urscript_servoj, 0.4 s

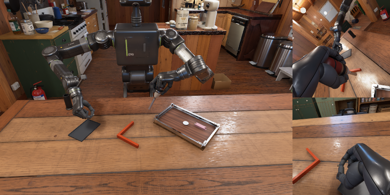R joints 50 73 -66 113 59 -26 74, 488 -237 92, 11 67 -73, 98 -18 -2, 0, tips 17 39 106, 19 52 108, 6 45 62, -10 43 56, -22 42 51. L joints 58 34 -33 93 106 -88 -56, 459 103 219, 1 -36 -93, 21 91 -35, 26, tips 15 -26 124, 24 -66 125, 6 -68 125, -10 -43 56, -22 -42 51. Torso joints 252. Base. Camera 1194 1 658, -84 5 -54, 5 100 0
servoj([0.8773, 1.2685, -1.1442, 1.9658, 1.0262, -0.4468, 1.2850]) # right
rq_move(255) # right
set_thumb([0.017, 0.039, 0.106]) # right
set_index([0.019, 0.052, 0.108]) # right
set_middle([0.006, 0.045, 0.062]) # right
set_ring([-0.010, 0.043, 0.056]) # right
set_little([-0.022, 0.042, 0.051]) # right
servoj([1.0090, 0.5992, -0.5694, 1.6280, 1.8574, -1.5385, -0.9778]) # left
rq_move(185) # left
set_thumb([0.015, -0.026, 0.124]) # left
set_index([0.024, -0.066, 0.125]) # left
set_middle([0.006, -0.068, 0.125]) # left
set_ring([-0.010, -0.043, 0.056]) # left
set_little([-0.022, -0.042, 0.051]) # left
set_torso([0.252])
set_base([0.000, 0.000, 0.0000])

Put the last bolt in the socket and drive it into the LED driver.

servoj([0.8940, 1.2078, -1.1410, 1.8143, 1.9318, -0.4135, 0.3550]) # right
set_thumb([0.020, 0.055, 0.096]) # right
set_index([0.022, 0.037, 0.097]) # right
set_middle([0.006, 0.045, 0.063]) # right
set_little([-0.021, 0.041, 0.052]) # right
servoj([0.9963, 0.5351, -0.6148, 1.8450, 1.6256, -1.2696, -0.5547]) # left
rq_move(225) # left
set_thumb([0.017, -0.058, 0.111]) # left
set_index([0.022, -0.054, 0.122]) # left
set_middle([0.006, -0.056, 0.120]) # left
